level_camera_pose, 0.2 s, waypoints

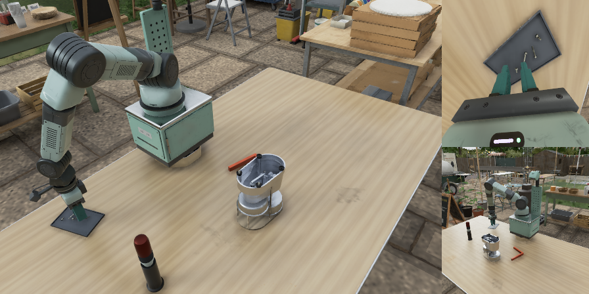R -504 808 709, 0 100 0, -66 0 75, 25. Camera 848, -3 62 79, 100 5 0
R374702427500600500434500575025

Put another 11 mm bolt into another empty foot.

R374705427500600500431500572013
